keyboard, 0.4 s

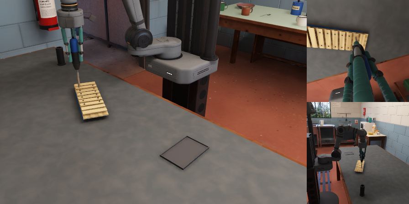R -328 434 1156, 0 100 0, -95 0 32, 34. Base. Camera 612, 1 49 87, 100 -1 0

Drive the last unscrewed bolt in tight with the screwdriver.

> r5 x14
